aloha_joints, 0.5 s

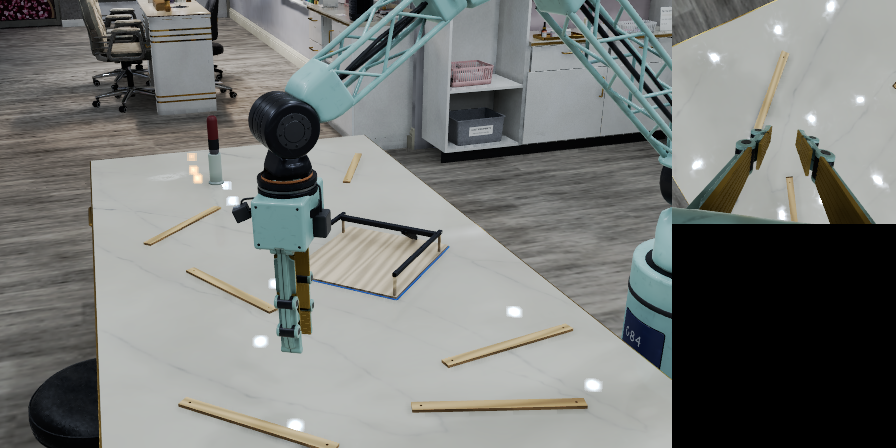R joints -7 42 83 0 57 37, 894 112 157, -2 0 -100, -49 -87 1, 48. Torso joints 7. Base. Camera 1134 1190 786, -25 -89 -38, -96 28 -1
[-0.127, 0.734, 1.448, 0.002, 0.986, 0.642, 0.28, 0.007, 0.000, 0.000, 0.000]

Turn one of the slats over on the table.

[-0.135, 0.887, 1.289, 0.001, 0.967, 0.852, 0.28, 0.007, 0.000, 0.000, 0.000]
